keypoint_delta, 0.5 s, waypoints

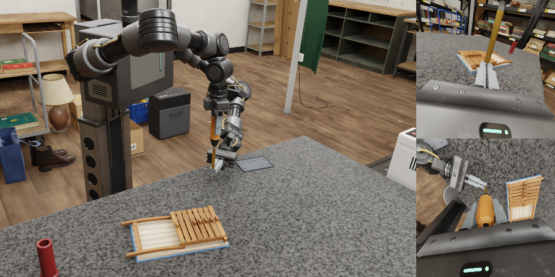R 55 558 1207, 0 100 0, 30 0 -95, 31. L 58 728 1216, -34 1 -94, -94 0 34, 2. Base. Camera 829, 2 44 90, 100 -5 0

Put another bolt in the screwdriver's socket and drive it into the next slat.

R500497500509500470491500529 L499499500497497502505497499 B500500500
